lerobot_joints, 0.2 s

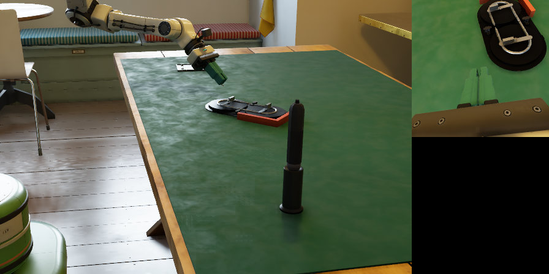R joints -94 56 120 123 122 38 15, 765 30 59, 51 -58 -63, -75 -66 0, 5. Torso joints 436. Base. Camera 336 -1912 578, 18 92 -34, 98 -19 0
{"j1.pos": -94.2, "j2.pos": 55.8, "j3.pos": 120.0, "j4.pos": 123.2, "j5.pos": 122.3, "j6.pos": 37.7, "j7.pos": 15.0, "grip.pos": 5, "t1.pos": 435.6, "forward.pos": 0.0, "left.pos": 0.0, "turn_left.pos": 0.0}

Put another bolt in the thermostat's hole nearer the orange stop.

{"j1.pos": -83.2, "j2.pos": 56.6, "j3.pos": 114.5, "j4.pos": 127.1, "j5.pos": 132.2, "j6.pos": 58.4, "j7.pos": -3.3, "grip.pos": 5, "t1.pos": 435.6, "forward.pos": 0.0, "left.pos": 0.1, "turn_left.pos": 0.0}
